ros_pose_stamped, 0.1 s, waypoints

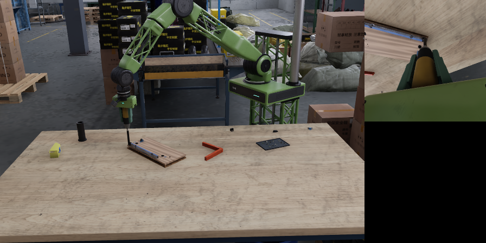R 963 26 155, -3 -3 -100, 66 -75 0, 34. Base. Camera 1625 1703 845, -47 -80 -37, -85 52 -3
pose: {position: {x: 0.9631, y: 0.0264, z: 0.1555}, orientation: {x: 0.935, y: 0.353, z: -0.017, w: 0.009}}
gripper: {position: 0.0337}
base: {forward: 0.0000, left: 0.0000, turn_left: 0.000}

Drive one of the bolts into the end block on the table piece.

pose: {position: {x: 0.9634, y: 0.0257, z: 0.1557}, orientation: {x: 0.936, y: 0.352, z: -0.017, w: 0.009}}
gripper: {position: 0.0231}
base: {forward: 0.0001, left: -0.0001, turn_left: 0.000}
